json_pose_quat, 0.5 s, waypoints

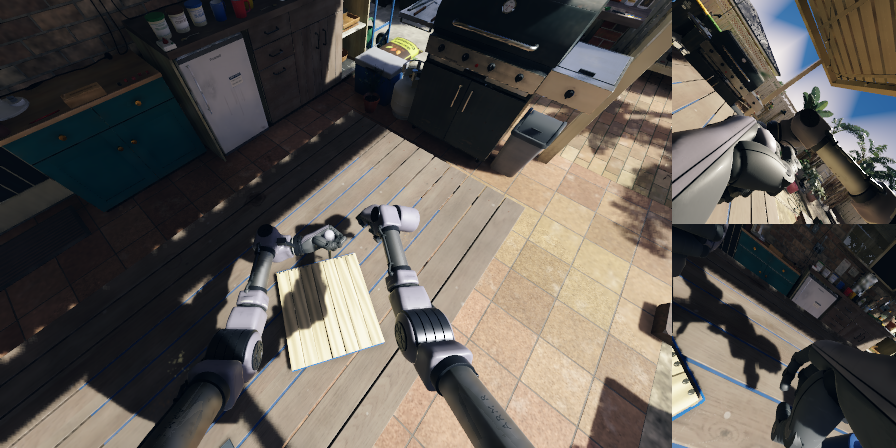R 659 -118 828, 0 1 -100, 80 61 0, 5, tips 15 32 108, 22 61 109, 5 44 74, -11 41 66, -27 37 59. L 516 -31 970, -55 -83 9, -84 54 -8, 0, tips 35 -63 103, 21 -37 69, 5 -36 68, -11 -33 63, -26 -33 57. Base. Head 0 60. Camera 226 0 1615, 50 0 -87, 0 -100 0
{"right": {"position": [0.659, -0.118, 0.828], "rotation": [0.000, -0.444, -0.896, -0.003], "gripper": 0.005, "thumb": [0.015, 0.032, 0.108], "index": [0.022, 0.061, 0.109], "middle": [0.005, 0.044, 0.074], "ring": [-0.011, 0.041, 0.066], "little": [-0.027, 0.037, 0.059]}, "left": {"position": [0.516, -0.031, 0.970], "rotation": [0.635, 0.296, -0.605, 0.377], "gripper": 0.000, "thumb": [0.035, -0.063, 0.103], "index": [0.021, -0.037, 0.069], "middle": [0.005, -0.036, 0.068], "ring": [-0.011, -0.033, 0.063], "little": [-0.026, -0.033, 0.057]}, "base": [0.000, 0.000, 0.000], "head": [-0.002, 1.048]}

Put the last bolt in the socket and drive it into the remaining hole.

{"right": {"position": [0.658, -0.118, 0.826], "rotation": [0.001, -0.443, -0.896, -0.002], "index": [0.022, 0.060, 0.109], "middle": [0.005, 0.044, 0.073]}, "left": {"position": [0.516, -0.030, 0.969], "rotation": [0.637, 0.296, -0.604, 0.377], "thumb": [0.034, -0.065, 0.102], "index": [0.018, -0.045, 0.057], "middle": [0.010, -0.043, 0.058], "ring": [-0.008, -0.045, 0.055], "little": [-0.025, -0.042, 0.049]}}
